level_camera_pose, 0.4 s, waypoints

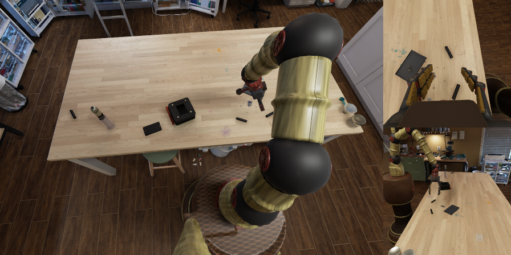R 388 818 534, 47 88 5, 8 1 -100, 80. Base. Camera 970, 0 91 42, 100 0 0
R597705384547588505508501400080 B500500500

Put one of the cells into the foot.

R619712379556583500500500400080
